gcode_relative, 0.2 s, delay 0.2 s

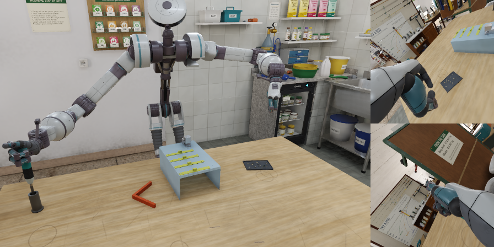R 756 -752 278, 84 54 1, 54 -84 0, 0, tips 85 117 98, 32 56 89, 7 56 90. L 616 451 275, 0 0 -100, -87 50 0, 1, tips 24 -43 133, 27 -74 135, 9 -54 92. Base. Camera 1755 -469 752, -88 30 -37, 33 94 -1

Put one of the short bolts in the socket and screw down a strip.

T1 G91 G1 X0.1 Y-0.3 Z15.4
T2 G91 G1 X0.0 Y0.0 Z0.0 A0.0 B0.0 C0.0 S1.0
